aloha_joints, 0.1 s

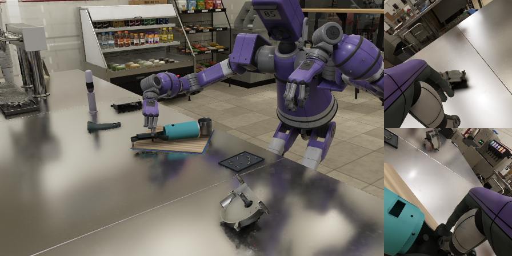R joints 59 59 -12 90 88 -65 -45, 564 -354 54, 20 5 -98, 67 72 18, 3, tips 16 34 124, 16 59 125, 7 45 63, -10 43 56. L joints 109 58 -41 118 73 -98 39, 510 229 261, 0 0 -100, -98 17 0, 32, tips 15 -23 124, 24 -70 126, 7 -70 125, -10 -40 66. Torso joints 304. Base. Camera 1498 651 572, -72 -61 -34, -64 77 -2
[1.901, 1.011, -0.711, 2.054, 1.268, -1.718, 0.676, 0.33, 0.015, -0.023, 0.124, 0.024, -0.070, 0.126, 0.007, -0.070, 0.125, -0.010, -0.040, 0.066, 1.027, 1.027, -0.208, 1.574, 1.532, -1.129, -0.785, 0.03, 0.016, 0.034, 0.124, 0.016, 0.059, 0.125, 0.007, 0.045, 0.063, -0.010, 0.043, 0.056, 0.304, 0.000, 0.000, 0.000]

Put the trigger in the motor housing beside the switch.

[1.901, 1.010, -0.711, 2.053, 1.267, -1.718, 0.676, 0.33, 0.015, -0.024, 0.124, 0.024, -0.071, 0.126, 0.007, -0.070, 0.125, -0.010, -0.041, 0.066, 1.040, 1.022, -0.214, 1.559, 1.540, -1.142, -0.798, 0.00, 0.017, 0.048, 0.119, 0.018, 0.044, 0.119, 0.007, 0.045, 0.063, -0.010, 0.043, 0.056, 0.304, 0.000, 0.000, 0.000]
